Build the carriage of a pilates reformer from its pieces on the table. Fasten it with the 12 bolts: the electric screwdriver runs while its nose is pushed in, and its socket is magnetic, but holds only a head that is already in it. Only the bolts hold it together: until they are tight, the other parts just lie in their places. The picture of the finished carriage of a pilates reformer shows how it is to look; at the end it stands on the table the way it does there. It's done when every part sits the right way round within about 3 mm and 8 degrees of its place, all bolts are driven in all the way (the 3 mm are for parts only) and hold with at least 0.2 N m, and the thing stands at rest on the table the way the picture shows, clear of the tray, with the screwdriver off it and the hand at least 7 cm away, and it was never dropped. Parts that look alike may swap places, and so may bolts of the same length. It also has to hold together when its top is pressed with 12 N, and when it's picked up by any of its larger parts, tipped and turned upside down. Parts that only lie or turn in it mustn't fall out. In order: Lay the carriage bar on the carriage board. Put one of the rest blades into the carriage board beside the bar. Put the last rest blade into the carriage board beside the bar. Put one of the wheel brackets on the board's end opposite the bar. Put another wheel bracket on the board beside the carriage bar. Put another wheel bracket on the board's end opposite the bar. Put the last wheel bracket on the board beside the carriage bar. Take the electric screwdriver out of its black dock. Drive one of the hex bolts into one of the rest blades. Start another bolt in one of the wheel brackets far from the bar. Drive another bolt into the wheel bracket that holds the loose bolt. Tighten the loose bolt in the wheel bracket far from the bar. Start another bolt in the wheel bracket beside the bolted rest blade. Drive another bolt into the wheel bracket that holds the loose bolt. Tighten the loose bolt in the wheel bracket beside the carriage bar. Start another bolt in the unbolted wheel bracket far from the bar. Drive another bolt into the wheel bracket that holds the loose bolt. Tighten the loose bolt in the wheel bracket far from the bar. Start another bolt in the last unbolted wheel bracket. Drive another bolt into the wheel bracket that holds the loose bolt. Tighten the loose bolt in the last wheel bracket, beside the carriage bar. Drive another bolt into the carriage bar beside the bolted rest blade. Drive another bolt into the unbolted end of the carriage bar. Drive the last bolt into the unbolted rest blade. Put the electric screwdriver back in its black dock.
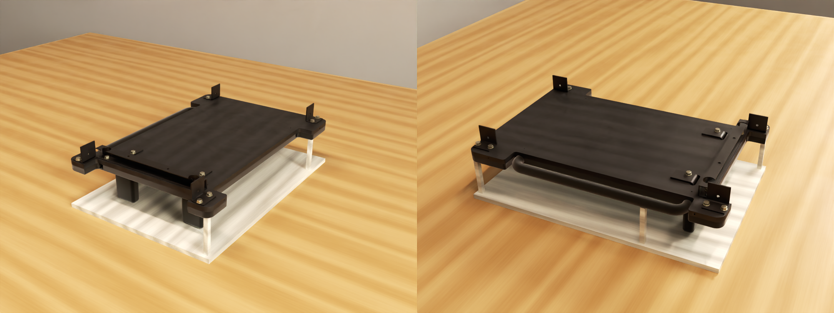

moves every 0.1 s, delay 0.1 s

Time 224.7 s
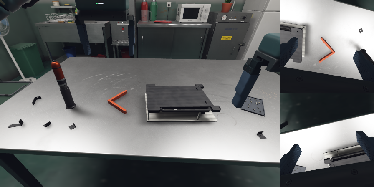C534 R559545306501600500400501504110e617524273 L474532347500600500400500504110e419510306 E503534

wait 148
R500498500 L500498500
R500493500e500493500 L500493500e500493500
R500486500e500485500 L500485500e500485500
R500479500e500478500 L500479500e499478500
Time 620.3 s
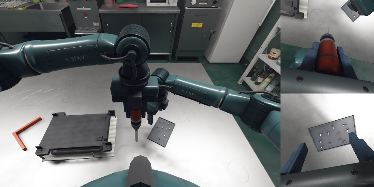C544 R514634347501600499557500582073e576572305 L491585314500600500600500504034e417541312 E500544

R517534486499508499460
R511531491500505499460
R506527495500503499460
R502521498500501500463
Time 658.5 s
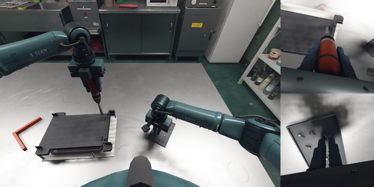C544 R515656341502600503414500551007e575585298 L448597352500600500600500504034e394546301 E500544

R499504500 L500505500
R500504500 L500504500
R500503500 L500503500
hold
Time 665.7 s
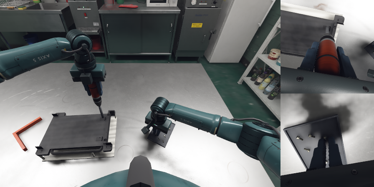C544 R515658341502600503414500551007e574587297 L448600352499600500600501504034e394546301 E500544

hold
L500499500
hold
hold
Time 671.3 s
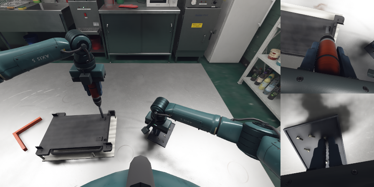C544 R515658341502600503414500551002e574587297 L448600352500600500600500504034e394547301 E500544

L500504500
L500505499
L500506499
L500506499
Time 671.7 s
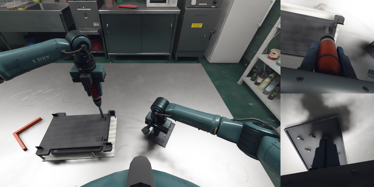C543 R515658341502600503414500551002e574587297 L448601352500600501600500504034e393547301 E500544

R500496500
R500488500 L500505500
R499481498496500502500
R497478492490500507500
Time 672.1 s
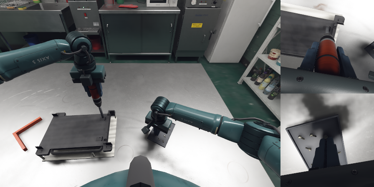C544 R515655340501600503414500551002e576585298 L448601352500600501600500504034e393547301 E500544

R493483484481502515500
R489489475471505524500 L500505499
R487493470467509530500
R485491471469514532500
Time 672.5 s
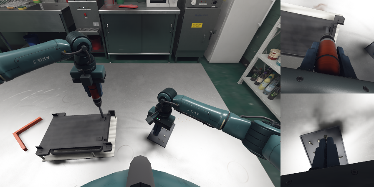C544 R511648332475592471417495556002e579587295 L448601352500600501600500504034e393547301 E500544

R484490472471519533500 L501505499
R485489475473524531500
R488490478476527527500 L500505499
R490491482480527522500
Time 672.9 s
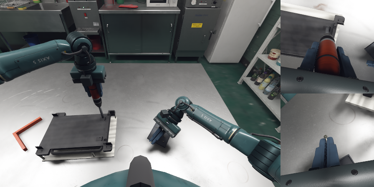C544 R505643320427552455443490581002e584598280 L448601352500600501600500504034e393547301 E500544

R492494487485523516500
R494496492490517510500 L500505499
R497498496494510505500
hold
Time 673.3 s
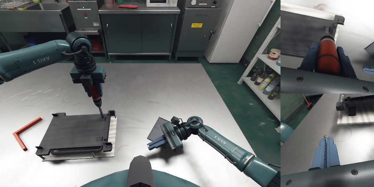C544 R502640316408528471470498595002e588603269 L448602352500600501600500504034e393547301 E500544

R499500500
R499500500500500501500 L499505499
hold
R500501500500500500500 L500505500
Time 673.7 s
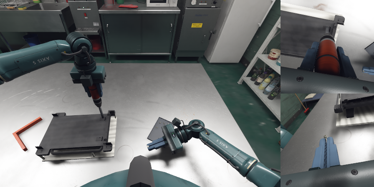C544 R502640315407525474473500596002e588604267 L448602352500600501600500504034e393547301 E500544

hold
hold
L500505499
hold
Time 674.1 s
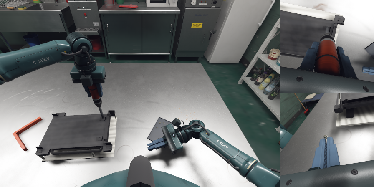C544 R502640315407525474473500596002e588604267 L448602352500600501600500504034e393547301 E500544

hold
L500505500
hold
hold
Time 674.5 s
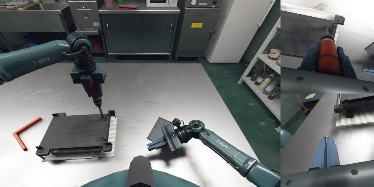C544 R502640315407525474473500596002e588604267 L448602352500600501600500504034e393548301 E500544

L500505499
hold
hold
hold
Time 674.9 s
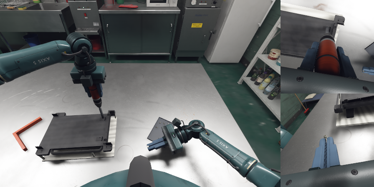C544 R502640315407525474473500596002e588604267 L448602352500600501600500504034e393548301 E500544

hold
hold
hold
hold
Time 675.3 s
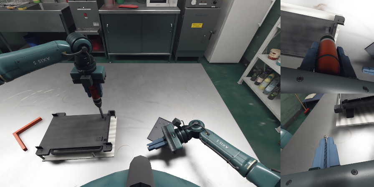C544 R502640315407525474473500596002e588604267 L448602352500600501600500504034e393548301 E500544

L500502500
L501499500
L501499500
L501500500
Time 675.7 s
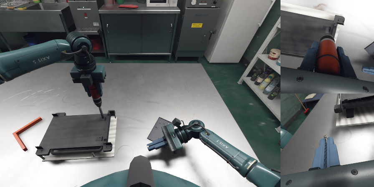C544 R502640315407525474473500596002e588604267 L448601352500600501600500504034e394547301 E500544

hold
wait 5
L500501500500499500500
L500500500500497500500
L500500501500496500500
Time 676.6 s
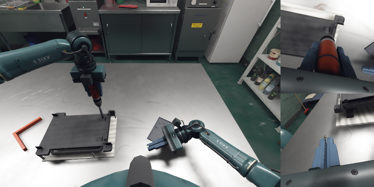C544 R502640315407525474473500596002e588604266 L448601352500600501600500506034e394547301 E500544

L500499501
hold
L500498500500500500500
L500497500
L500496500
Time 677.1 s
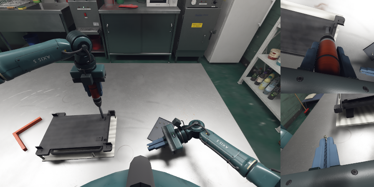C544 R502640315407525474473500596002e588604266 L448601352500600500600500508034e394547301 E500544

hold
L501495500
L501494500
R500500500 L501489500500501500500
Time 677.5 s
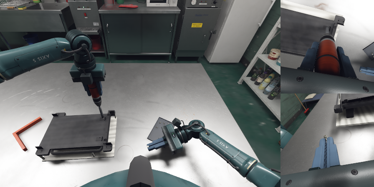C544 R502640315407525474473500596002e588604266 L448600352500600500600500508034e394547301 E500544

L501482499500502500500
L502474498500503500500
L507474493
L520482484500501500500
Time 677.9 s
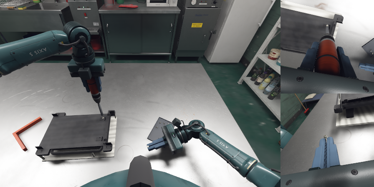C544 R502640315407525474473500596002e588604266 L449593352500600500600500505034e394544301 E500544

L531492477500501500500
L538499474
L540502473
L540501472
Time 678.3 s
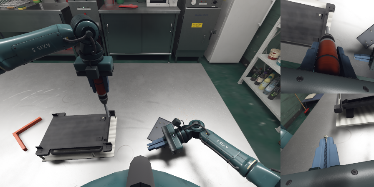C544 R502640315407525474473500596002e588604266 L463589342500600500600500504034e400543305 E500544

L540500471e521497511
L540500471
L540500472
L540501473
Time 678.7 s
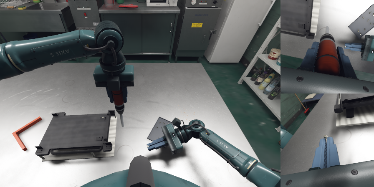C544 R502640315407525474473500596002e588604266 L480589329500600500600500504034e410541310 E500544

L539501473
L537501474
L532500477
L524500482
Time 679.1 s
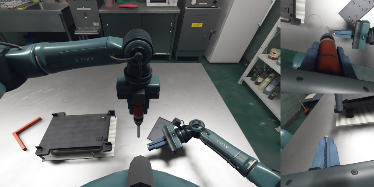C544 R502640315407525474473500596002e588604266 L497590318500600500600500504034e424542314 E500544

L515500488
L506499494
L501499499
L500499500
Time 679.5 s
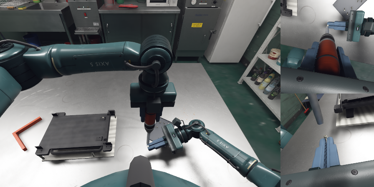C544 R502640315407525474473500596002e588604266 L502590314500600500600500504034e428542314 E500544

hold
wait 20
L500501500
L500505501
L500509501
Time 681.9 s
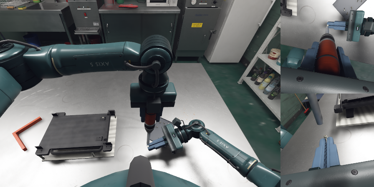C544 R502640315407525474473500596002e588604266 L502591314500600500600500504034e428542314 E500544

L500510501
L500510501
L500508502
L500506501
